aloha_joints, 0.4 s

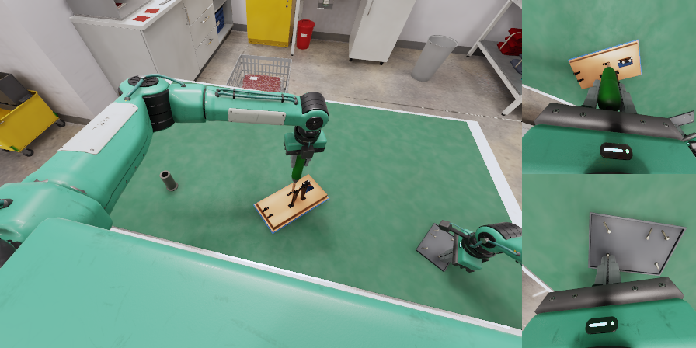R joints 56 73 -99 89 -103 49 -51, 449 -543 15, 0 -1 -100, 96 -28 0, 2. L joints 79 17 -93 92 77 -84 96, 571 -5 224, 3 1 -100, 35 -94 1, 33. Torso joints 753. Base. Camera 126 15 773, 56 14 -82, 23 -97 0
[1.374, 0.295, -1.623, 1.601, 1.347, -1.464, 1.676, 0.30, 0.977, 1.270, -1.729, 1.561, -1.796, 0.851, -0.893, 0.02, 0.753, 0.000, 0.000, 0.000]

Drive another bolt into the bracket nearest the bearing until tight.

[1.371, 0.294, -1.623, 1.597, 1.345, -1.463, 1.674, 0.21, 0.975, 1.268, -1.730, 1.558, -1.799, 0.848, -0.891, 0.00, 0.753, 0.000, 0.000, 0.000]
